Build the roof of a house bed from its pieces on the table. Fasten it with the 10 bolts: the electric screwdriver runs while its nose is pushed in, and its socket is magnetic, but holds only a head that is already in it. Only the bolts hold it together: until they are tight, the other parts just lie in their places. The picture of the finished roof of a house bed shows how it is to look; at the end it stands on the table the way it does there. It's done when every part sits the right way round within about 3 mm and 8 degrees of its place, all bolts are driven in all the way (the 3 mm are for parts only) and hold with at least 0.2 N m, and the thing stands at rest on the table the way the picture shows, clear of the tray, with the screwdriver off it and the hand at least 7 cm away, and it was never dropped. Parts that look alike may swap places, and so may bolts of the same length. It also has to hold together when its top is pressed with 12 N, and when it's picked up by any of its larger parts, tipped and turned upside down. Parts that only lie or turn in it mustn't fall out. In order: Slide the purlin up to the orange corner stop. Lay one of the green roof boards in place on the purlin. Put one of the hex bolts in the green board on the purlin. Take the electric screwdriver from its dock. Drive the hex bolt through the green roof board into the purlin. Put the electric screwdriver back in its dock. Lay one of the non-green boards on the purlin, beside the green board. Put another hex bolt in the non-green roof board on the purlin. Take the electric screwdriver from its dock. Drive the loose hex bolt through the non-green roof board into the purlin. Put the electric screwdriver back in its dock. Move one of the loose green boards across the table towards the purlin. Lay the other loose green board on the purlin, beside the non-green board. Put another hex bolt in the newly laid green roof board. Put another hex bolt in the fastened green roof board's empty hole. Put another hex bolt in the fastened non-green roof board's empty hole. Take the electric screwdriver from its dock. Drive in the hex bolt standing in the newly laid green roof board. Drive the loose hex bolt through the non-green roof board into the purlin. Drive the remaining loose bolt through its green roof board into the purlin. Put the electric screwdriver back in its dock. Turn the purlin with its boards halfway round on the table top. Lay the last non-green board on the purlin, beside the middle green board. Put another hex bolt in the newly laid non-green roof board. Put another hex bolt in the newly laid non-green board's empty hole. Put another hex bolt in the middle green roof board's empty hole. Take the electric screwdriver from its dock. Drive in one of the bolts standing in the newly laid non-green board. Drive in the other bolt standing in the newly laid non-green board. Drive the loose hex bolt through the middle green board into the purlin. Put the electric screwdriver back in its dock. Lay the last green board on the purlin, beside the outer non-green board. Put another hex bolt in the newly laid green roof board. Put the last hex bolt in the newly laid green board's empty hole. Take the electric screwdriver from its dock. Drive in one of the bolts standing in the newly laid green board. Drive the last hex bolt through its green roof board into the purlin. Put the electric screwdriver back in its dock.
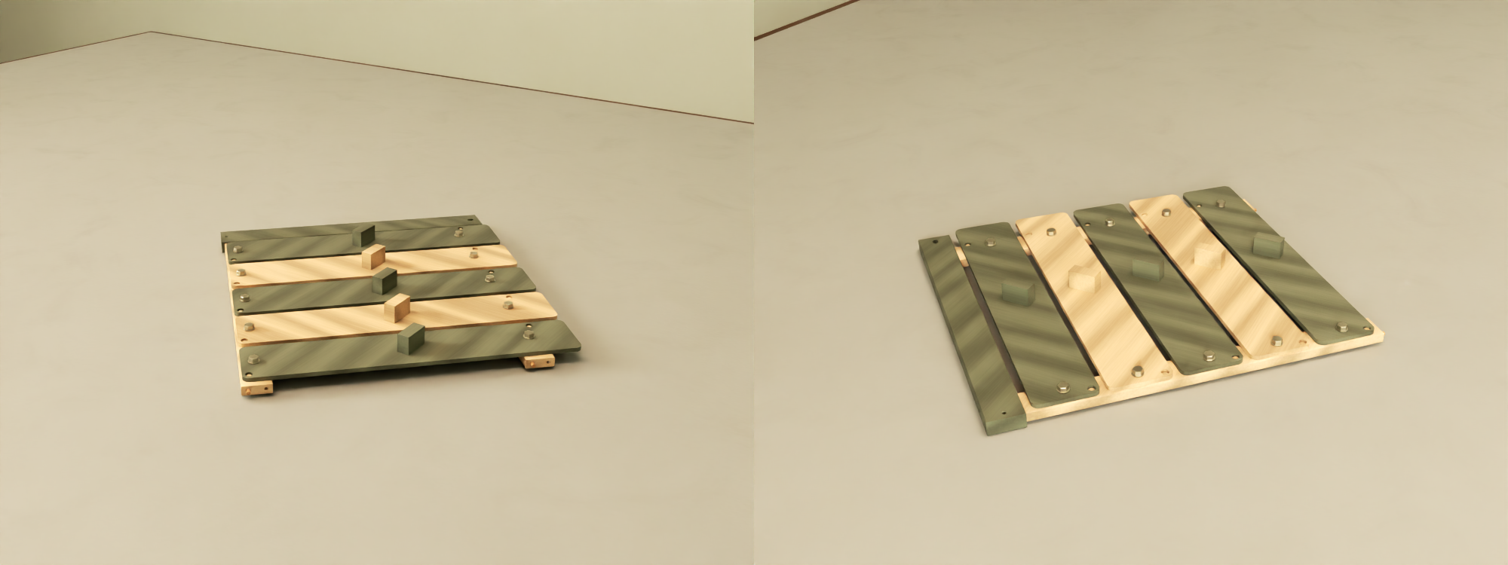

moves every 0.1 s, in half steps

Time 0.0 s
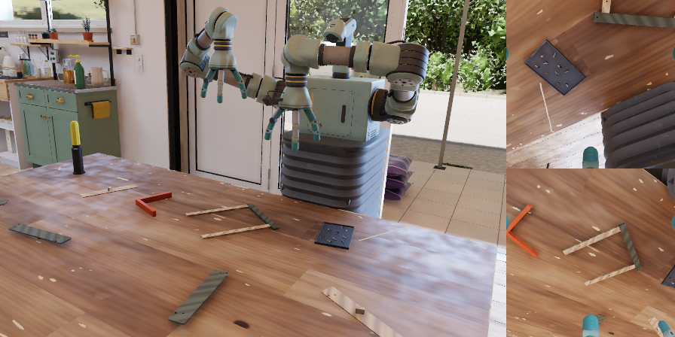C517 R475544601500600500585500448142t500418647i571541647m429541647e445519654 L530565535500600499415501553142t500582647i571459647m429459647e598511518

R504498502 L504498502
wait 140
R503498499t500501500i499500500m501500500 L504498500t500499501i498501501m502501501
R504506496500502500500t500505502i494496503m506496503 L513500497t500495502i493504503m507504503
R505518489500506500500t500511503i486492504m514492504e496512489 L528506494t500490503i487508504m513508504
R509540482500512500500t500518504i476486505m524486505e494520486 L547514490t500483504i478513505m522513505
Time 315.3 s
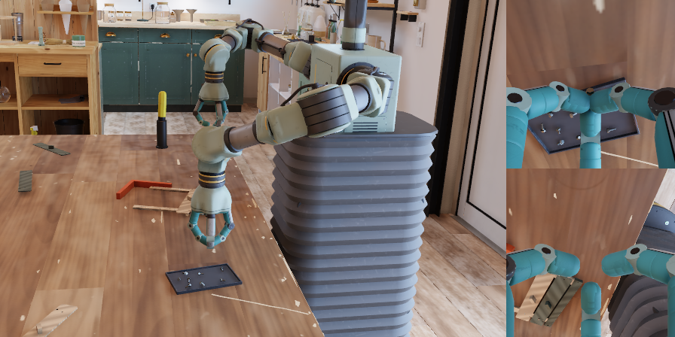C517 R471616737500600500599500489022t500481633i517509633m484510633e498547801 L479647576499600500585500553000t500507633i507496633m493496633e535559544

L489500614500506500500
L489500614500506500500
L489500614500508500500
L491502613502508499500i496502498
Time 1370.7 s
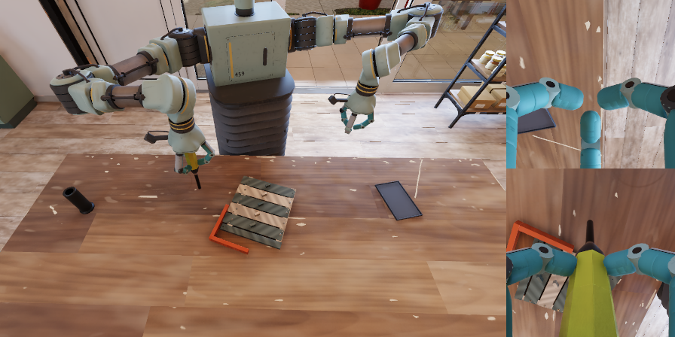C550 R457632366497600500540501591024t500479632i518510633m483510633e392583385 L585639410500600499457501590015t500515633i514492633m486492633e634573461

R610516511500512500500
R610516511499512498500
R609514509499512498500
R604516508499512498500
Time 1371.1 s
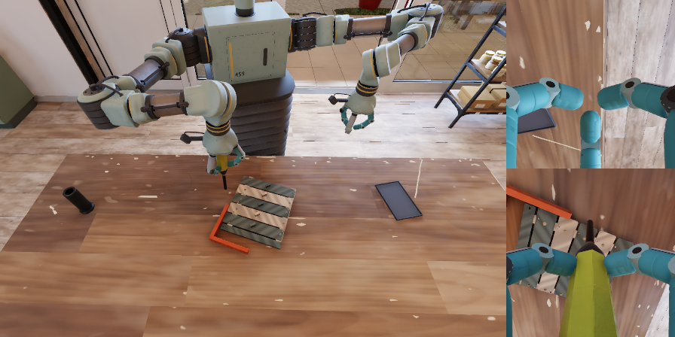C550 R478636368497600500548501588024t500479632i517510633m483510633e411586375 L585639410500600499457501590015t500515633i514492633m486492633e634573461

R594518507499510498500
R575524508499508498500
R555528507
R529528504
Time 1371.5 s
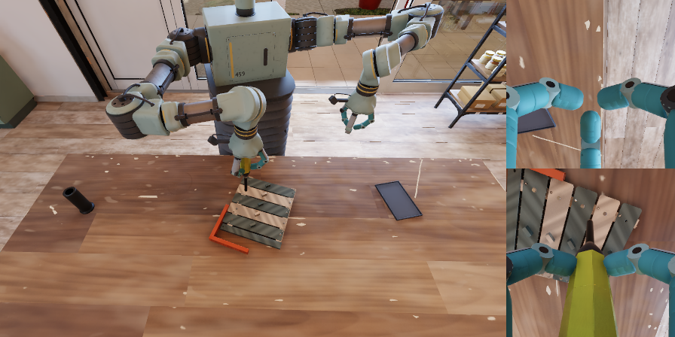C550 R494641369497600500552501585024t500479632i517510633m483510633e426590371 L585639410500600499457501590015t500515633i514492633m486492633e634573461

R511522502
R500512500499502498500
Rm512493491
R498498501
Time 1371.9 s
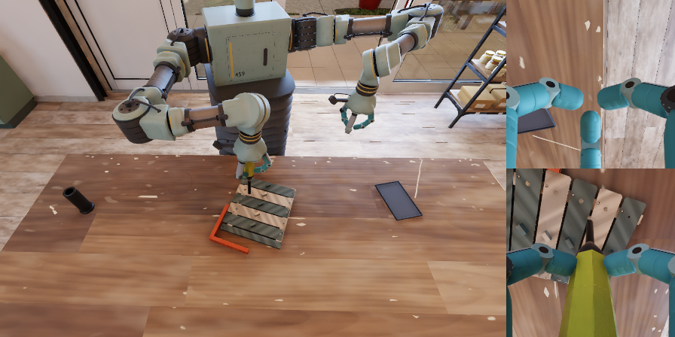C550 R496645369497600500553501585024t500479632i517510633m483510633e427593371 L585639410500600499457501590015t500515633i514492633m486492633e634573461

hold
hold
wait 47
R494500502502500499500
R491506501
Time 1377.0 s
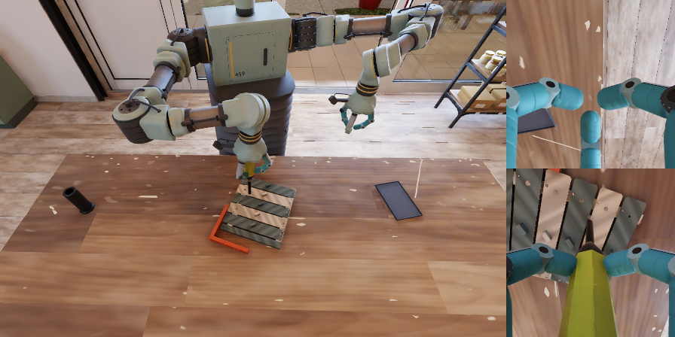C550 R496645369498600500553501585024t500479632i517510633m483510633e427593371 L585639410500600499457501590015t500515633i514492633m486492633e634573461

R488510501501498497500
R491510501
R493508500501500497500
R496506501
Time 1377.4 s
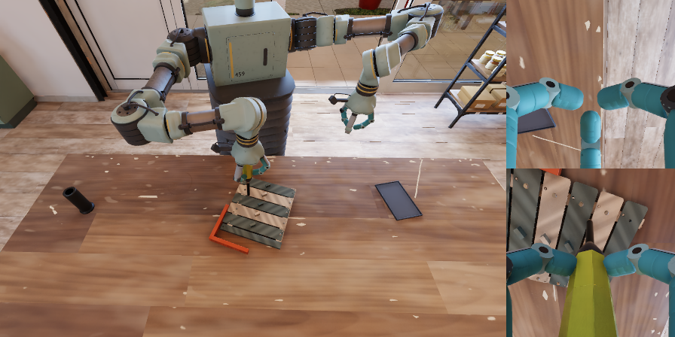C550 R494648369499600501552500585024t500479632i517510633m483510633e425595371 L585639410500600499457501590015t500515633i514492633m486492633e634573461

R498504501
R499502503
R498502504
R497502502
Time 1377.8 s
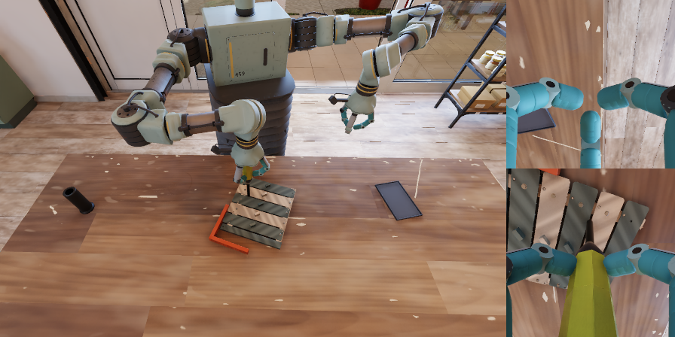C550 R494649369499600501553500585024t500479632i517510633m483510633e425596371 L585639410500600499457501590015t500515633i514492633m486492633e634573461

Rt500509495i487492490
Ri486492490m513492491
hold
hold
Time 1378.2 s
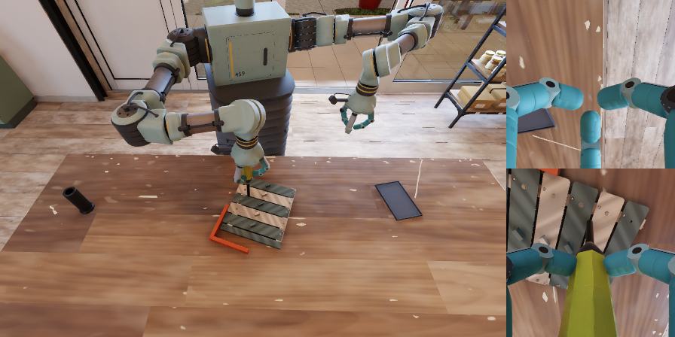C550 R494649369499600501553500585024t500479632i517510633m483510632e425596371 L585639410500600499457501590015t500515633i514492633m486492633e634573461

hold
hold
R497502502
R497504502
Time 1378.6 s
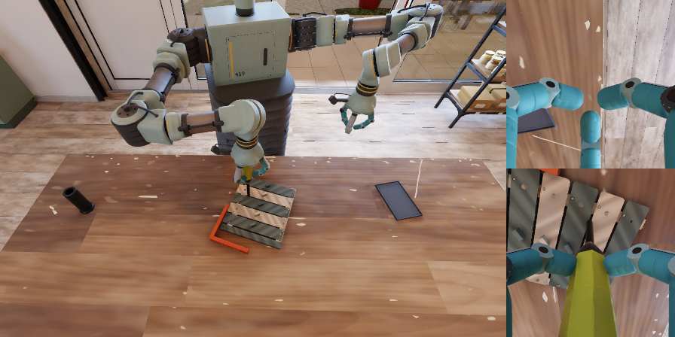C550 R494649369499600501553500585024t500479632i517510632m483510632e425596371 L585639410500600499457501590015t500515633i514492633m486492633e634573461

hold
R497506502
hold
hold
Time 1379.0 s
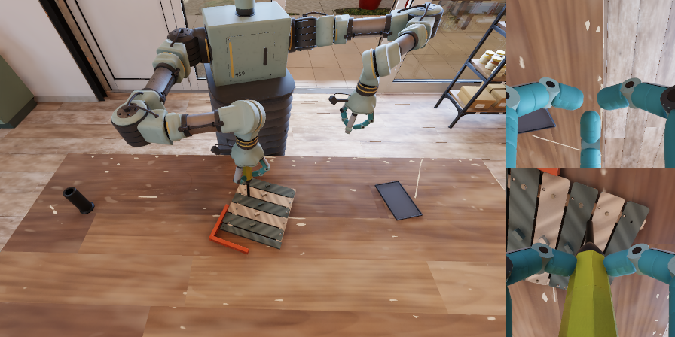C550 R494649369499600501553500585024t500479632i517510632m483510632e425596371 L585639410500600499457501590015t500515633i514492633m486492633e634573461

hold
R497506502
hold
R497506502
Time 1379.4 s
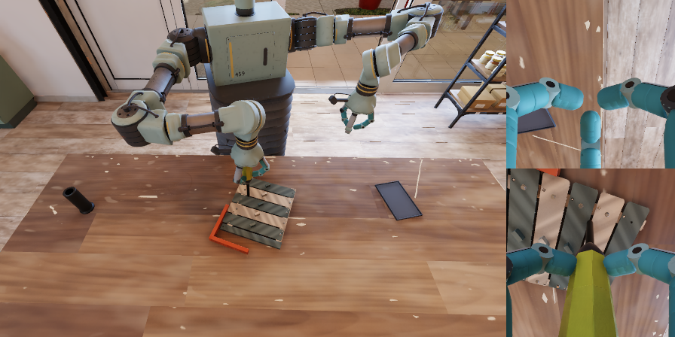C550 R494649369499600501553500585024t500479632i517510632m483510632e425596371 L585639410500600499457501590015t500515633i514492633m486492633e634573461

hold
R497504499
hold
R498506501
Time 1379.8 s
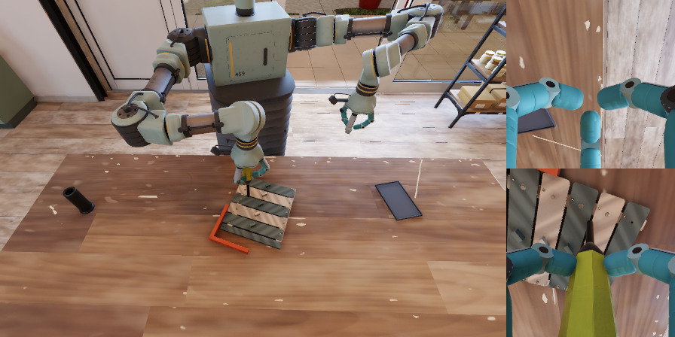C550 R494650369499600501553499585024t500479632i517510632m483510632e425597371 L585639410500600499457501590015t500515633i514492633m486492633e634573461

hold
R498506504
hold
R495506503
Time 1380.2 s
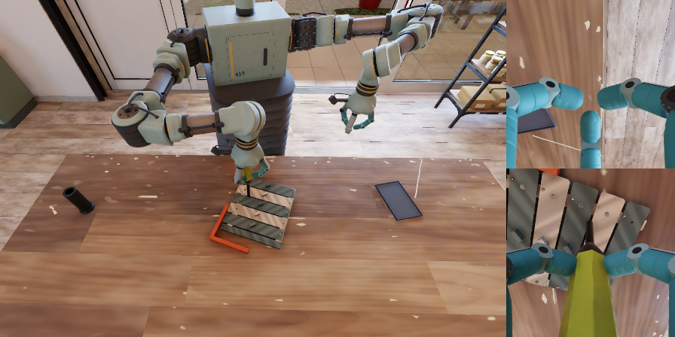C550 R494650369499600501553500585024t500479632i517510632m483510632e425597371 L585639410500600499457501590015t500515633i514492633m486492633e634573461

hold
hold
hold
R498506501500500500500
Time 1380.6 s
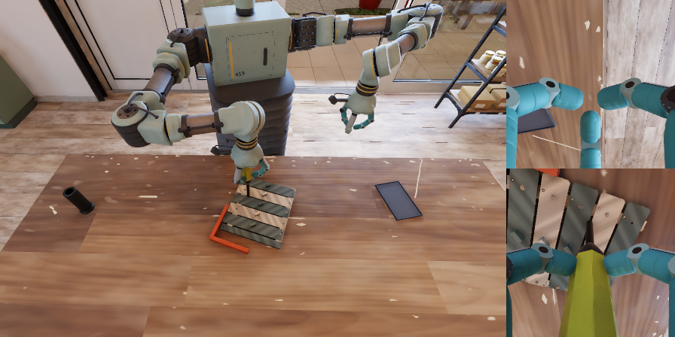C550 R494650369499600501553500585024t500479632i517510632m483510632e425597371 L585639410500600499457501590015t500515633i514492633m486492633e634573461

hold
hold
hold
hold
